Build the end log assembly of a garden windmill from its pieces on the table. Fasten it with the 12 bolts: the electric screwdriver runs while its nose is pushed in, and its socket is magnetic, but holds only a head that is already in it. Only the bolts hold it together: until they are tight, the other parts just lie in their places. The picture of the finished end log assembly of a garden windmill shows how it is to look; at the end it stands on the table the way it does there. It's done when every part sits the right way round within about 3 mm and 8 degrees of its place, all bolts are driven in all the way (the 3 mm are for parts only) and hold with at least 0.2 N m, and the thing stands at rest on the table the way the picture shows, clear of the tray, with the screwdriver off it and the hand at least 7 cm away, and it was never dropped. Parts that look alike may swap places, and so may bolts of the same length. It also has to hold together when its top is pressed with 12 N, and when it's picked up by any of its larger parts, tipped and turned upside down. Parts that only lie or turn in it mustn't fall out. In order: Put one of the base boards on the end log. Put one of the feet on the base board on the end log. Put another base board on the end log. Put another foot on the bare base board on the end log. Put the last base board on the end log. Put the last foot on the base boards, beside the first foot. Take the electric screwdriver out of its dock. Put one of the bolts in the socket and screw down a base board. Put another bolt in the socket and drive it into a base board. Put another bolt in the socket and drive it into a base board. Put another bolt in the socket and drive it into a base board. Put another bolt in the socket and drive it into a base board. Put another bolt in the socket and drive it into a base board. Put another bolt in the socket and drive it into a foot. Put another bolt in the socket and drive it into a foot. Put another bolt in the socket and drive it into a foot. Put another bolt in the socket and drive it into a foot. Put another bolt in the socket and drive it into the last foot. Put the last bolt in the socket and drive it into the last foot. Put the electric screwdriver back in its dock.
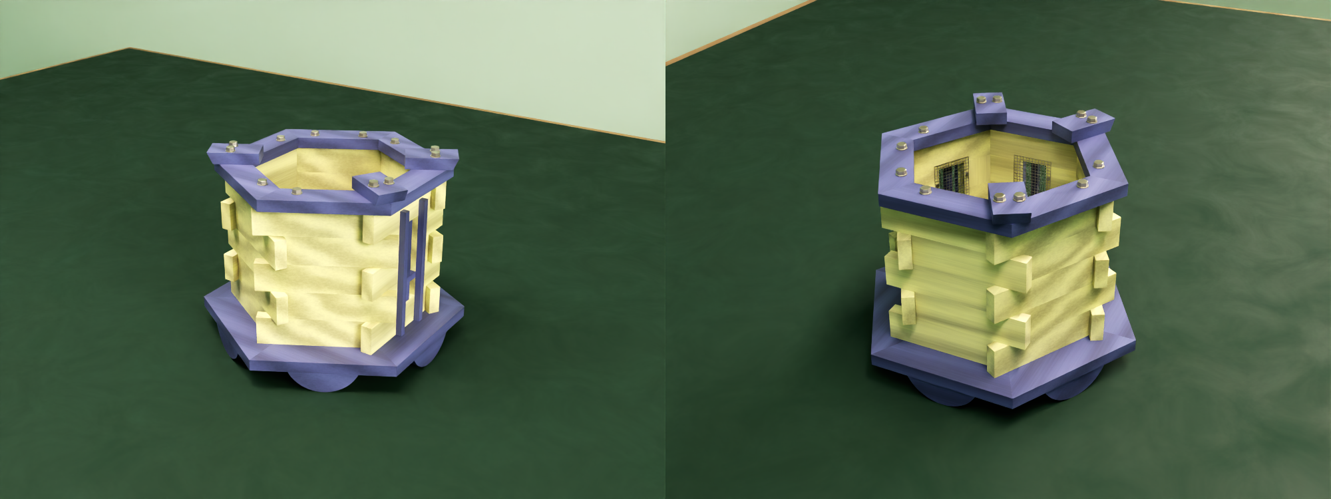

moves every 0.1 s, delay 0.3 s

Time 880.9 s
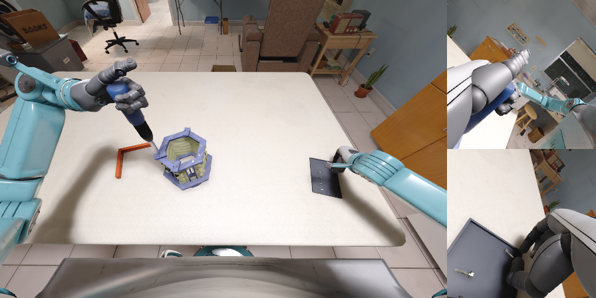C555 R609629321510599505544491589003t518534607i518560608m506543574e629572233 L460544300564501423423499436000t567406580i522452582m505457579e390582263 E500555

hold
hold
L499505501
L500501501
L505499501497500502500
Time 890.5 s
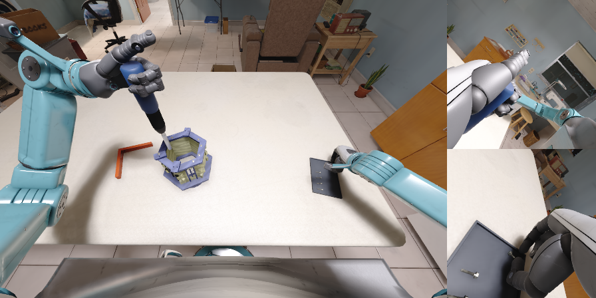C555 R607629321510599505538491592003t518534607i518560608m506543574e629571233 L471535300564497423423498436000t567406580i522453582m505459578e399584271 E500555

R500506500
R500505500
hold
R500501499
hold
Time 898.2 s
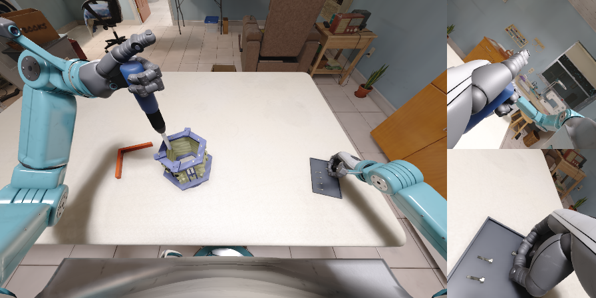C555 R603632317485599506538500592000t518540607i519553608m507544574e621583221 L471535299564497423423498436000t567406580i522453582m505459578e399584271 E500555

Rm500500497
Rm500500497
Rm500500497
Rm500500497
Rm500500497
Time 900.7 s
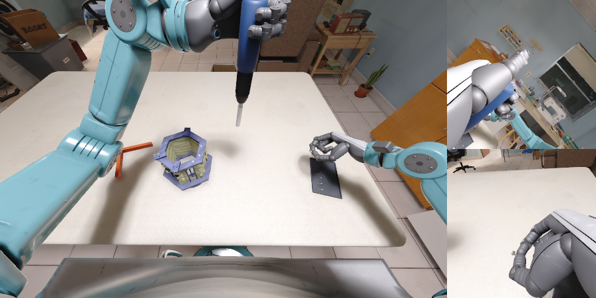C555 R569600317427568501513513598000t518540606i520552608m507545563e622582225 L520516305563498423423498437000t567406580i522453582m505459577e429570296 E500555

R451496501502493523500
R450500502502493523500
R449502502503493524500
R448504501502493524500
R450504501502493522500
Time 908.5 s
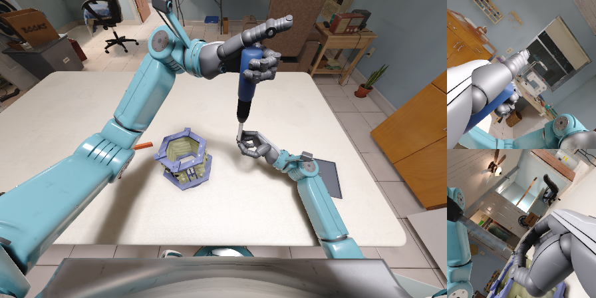C555 R510591318405481476476498597000t518540606i520552608m507545563e577611236 L517531303540498408408499460000t567406580i522453582m505459577e433574295 E500555

hold
R500499500
hold
hold
hold
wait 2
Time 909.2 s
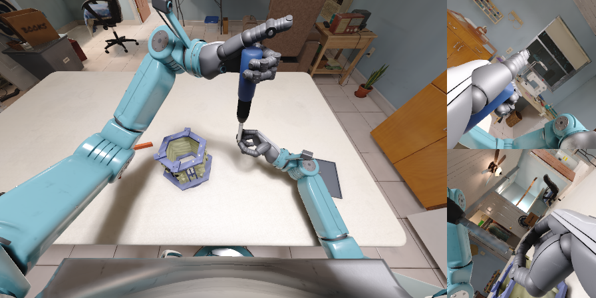C555 R510590318405481476476498597000t518540606i520552608m507545563e577611237 L517531303540498408408499460000t567406580i522453582m505459577e433574295 E500555

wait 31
R500501500 L500499500
R501503500500500499500 L499497500
R505505499500500498500 L496494500
R514506498501500494500 L490493500501498500500
R524505497503500489500 L483494501501496500500
R535503496504500484500 L473496502500494500500
R543501496505500480500 L464498502500493500500
R549498497505500477500 L458501502501492501500
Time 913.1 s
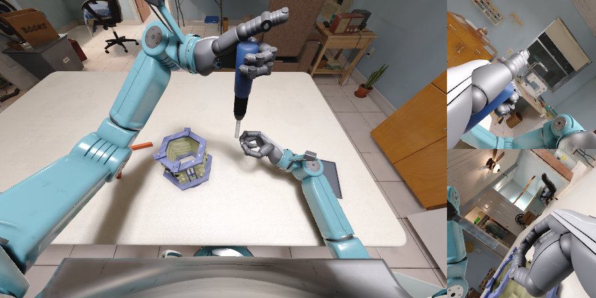C555 R514593318404487476476498597000t518540606i520552608m507545563e580610236 L514529303541498409409499459000t567406580i522453582m505459577e432574295 E500555

R552497497505500476500 L455502502501492500500
R552498496506500476500e541474497 L455504501501491500500
R551501495506500476500 L457505501501492500500
R549505495506499476500 L462504501500493500500e469501479
R547511495506499476500 L469502501500494500500
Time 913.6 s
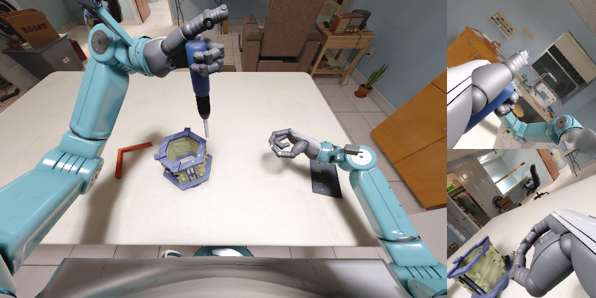C555 R539594316407527477475499597000t518540606i520552608m507545563e603600235 L494529305554498416416499446000t567406580i522453582m505459577e415577288 E500555

R544518496506500476500 L477501501501496500500
R542525497506500475500 L486501500501498501500
R541528496505500475500 L494500500
R540529495505500475500
R540529494506500475500
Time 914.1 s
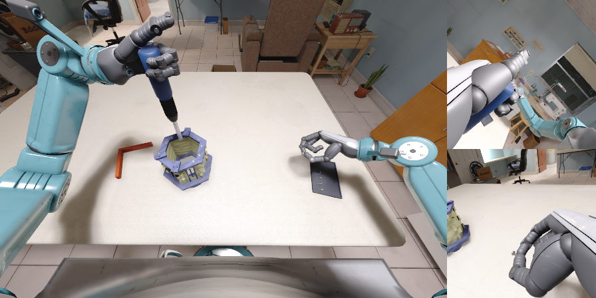C555 R568603314431570483475499597000t518540606i520552608m507545563e620585230 L477531306564498423423499436000t567406580i522453582m505459577e400579277 E500555

R539529495506500476500
R537529496505500477500
R533529497505500480500
R526526497504500484500
R517521497503501489500
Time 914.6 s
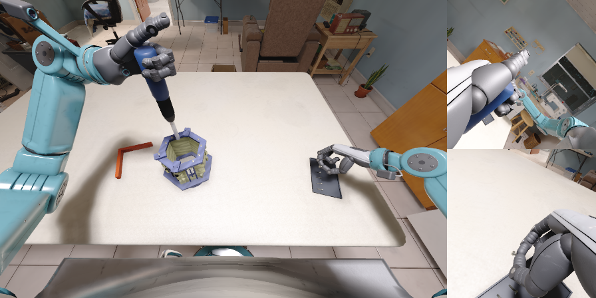C555 R590620312468594492475500597000t518540606i520552608m507545563e624579222 L477531305564498423423499436000t567406580i522453582m505459577e400579277 E500555

R509515499501500494500
R503509500500500497500
R501503501
R500501500
hold
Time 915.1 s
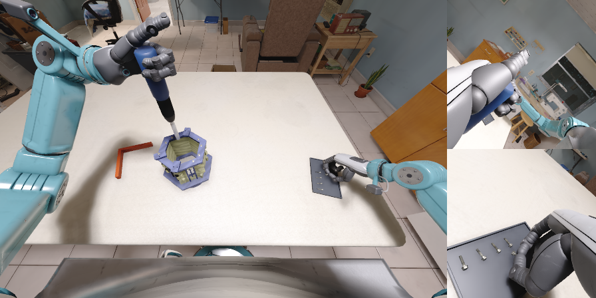C555 R599630311485599496475500597000t518540606i520552608m507545563e623580219 L477531305564498423423499436000t567406580i522453582m505459577e400579277 E500555

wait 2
R500501500
R500502500
R500503500
R500503500
R500503500
R500503500
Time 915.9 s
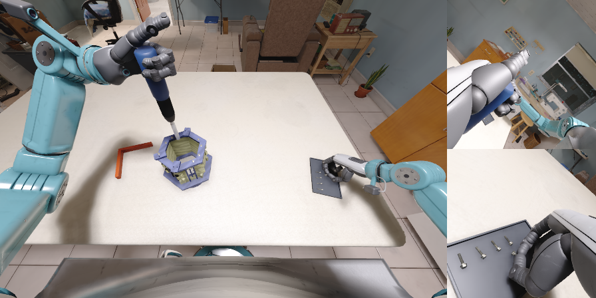C555 R599631311485599496475500597000t518540606i520552608m507545563e623580220 L477531305564498423423499436000t567406580i522453582m505459577e400579277 E500555

R500502500
hold
hold
hold
hold
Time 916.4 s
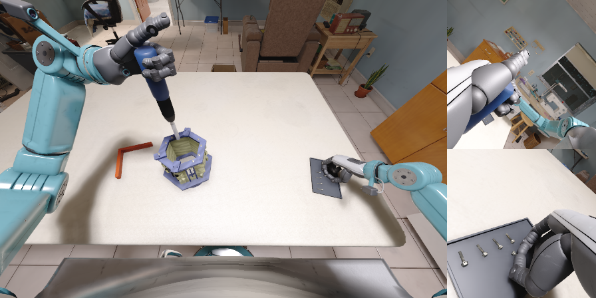C555 R599632311485599496475500597000t518540606i520552608m507545563e623580220 L477531305564498423423499436000t567406580i522453582m505459577e400579277 E500555

Rt501503499i500498499
Rt500501500i500499500
Rt500499500i500501500
Rt500498500
Rt500497500i500502500
Rt500497500i500505500m500500502
Ri499505500m500499506
hold
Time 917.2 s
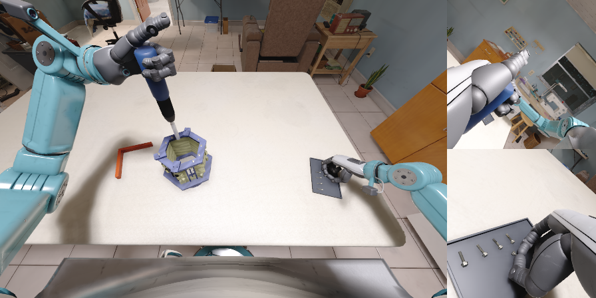C555 R599632311485599496475500597000t518538606i520553608m507545563e623581220 L477531305564498423423499436000t567406580i522453582m505459577e400579277 E500555

Rt500499500i499503500m499500506
Rt499498500m499500506
Rm500500502
Rm500500502
Rm500500502
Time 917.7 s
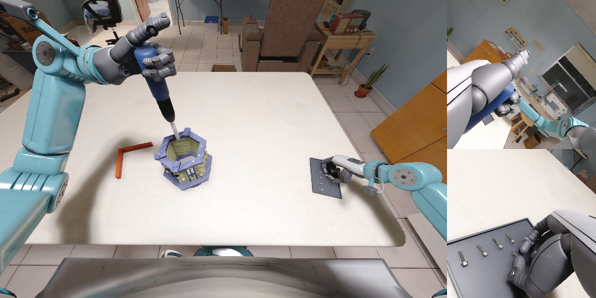C555 R599632311485599496475500597001t518536606i519559608m506544570e623581220 L477531305564498423423499436000t567406580i522453582m505459577e400579277 E500555

hold
hold
Rm500500501
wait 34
R501499500
R501496500
R502494500
R504492501
R505493501
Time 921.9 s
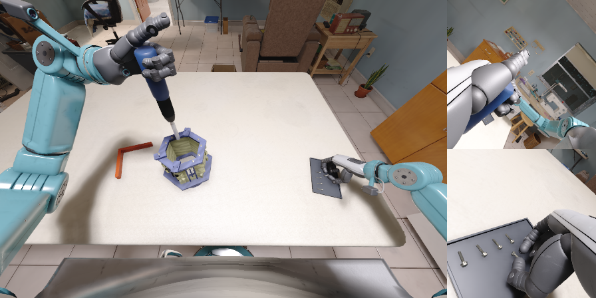C555 R599632311485599496475500597002t517534606i518559608m506543574e623580220 L477531305564498423423499436000t567406580i522453582m505459577e400579277 E500555

R505495501
R504499500
R502502500
R501503500
hold
